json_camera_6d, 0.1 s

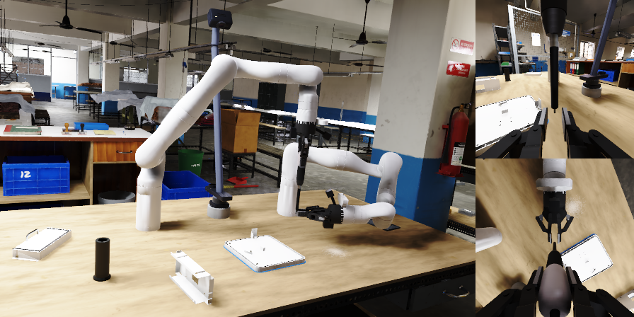R 240 6 1435, -7 98 18, -3 18 -98, 34. L 248 208 1472, -100 -3 3, 3 -17 98, 22. Camera 551, 8 -98 -18
{"right": {"position": [0.240, 0.006, 1.435], "rotation": [0.997, 0.079, -0.021, -0.035, 0.178, -0.983], "gripper": 0.034}, "left": {"position": [0.248, 0.208, 1.472], "rotation": [0.027, -0.984, -0.175, 0.033, -0.174, 0.984], "gripper": 0.022}}

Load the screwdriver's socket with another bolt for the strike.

{"right": {"position": [0.241, 0.003, 1.434], "rotation": [0.997, 0.079, -0.021, -0.035, 0.178, -0.983], "gripper": 0.000}, "left": {"position": [0.248, 0.208, 1.472], "rotation": [0.028, -0.984, -0.175, 0.033, -0.174, 0.984], "gripper": 0.016}}
